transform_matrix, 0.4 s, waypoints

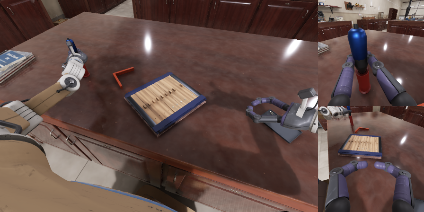R 498 -81 188, 31 86 -40, 94 -34 0, 14, tips 0 -15 130, 0 15 130. L 519 742 154, 70 71 -13, 71 -70 3, 20, tips 0 -8 150, 0 -44 156. Base. Head 28 50. Camera 95 38 544, 56 30 -77, 47 -88 0
right matrix: 0.139 0.942 0.306 0.498 0.379 -0.336 0.862 -0.081 0.915 -0.004 -0.404 0.188; gripper: 0.014; thumb: 0.000 -0.015 0.130; index: 0.000 0.015 0.130
left matrix: 0.064 0.715 0.697 0.519 0.115 -0.699 0.706 0.742 0.991 0.035 -0.127 0.154; gripper: 0.020; thumb: 0.000 -0.008 0.150; index: 0.000 -0.044 0.156
base: 0.000 0.000 0.000
head: 0.489 0.874

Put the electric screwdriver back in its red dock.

right matrix: 0.138 0.942 0.305 0.498 0.378 -0.335 0.863 -0.081 0.915 -0.004 -0.403 0.188; thumb: 0.000 -0.016 0.131
left matrix: 0.066 0.715 0.696 0.518 0.114 -0.699 0.706 0.741 0.991 0.032 -0.127 0.150; gripper: 0.005; thumb: 0.004 -0.059 0.106; index: -0.004 0.025 0.139
head: 0.487 0.874
